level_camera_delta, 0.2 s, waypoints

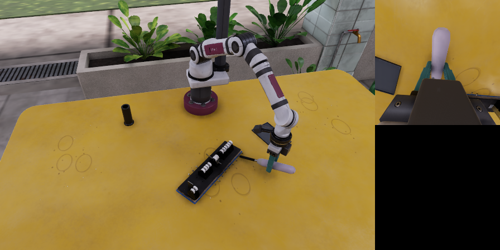R 299 814 646, 0 100 1, -64 1 -77, 30. Camera 860, -2 68 73, 100 2 0

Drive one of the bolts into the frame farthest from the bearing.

R499500501500500500470
